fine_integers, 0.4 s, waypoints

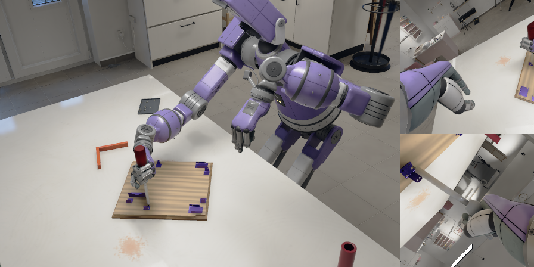R 741 98 162, 93 37 -4, -37 93 -3, 0, tips 35 64 102, 20 39 67, 6 38 66, -10 36 60. L 471 331 319, 0 0 -100, -97 -25 0, 5, tips 15 -32 124, 15 -62 125, 7 -44 74, -10 -41 66. Base. Camera 1052 1084 983, -43 -72 -55, -84 54 -6
74137,9831,16250,-3321,15865,2691,0,3500,6388,10239,2021,3851,6650,552,3785,6604,-958,3555,5953,47100,33090,31875,24872,-19179,-6,542,1497,-3229,12418,1539,-6163,12515,669,-4378,7401,-982,-4050,6616,0,0,0

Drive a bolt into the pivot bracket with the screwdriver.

74183,9810,15777,-3299,15805,2604,0,3447,6448,10205,2079,4501,5866,505,4570,6008,-989,4466,5281,47077,33058,31909,24960,-19130,-21,614,1524,-3156,12413,1537,-6160,12512,668,-4370,7400,-979,-4065,6570,-6,6,0
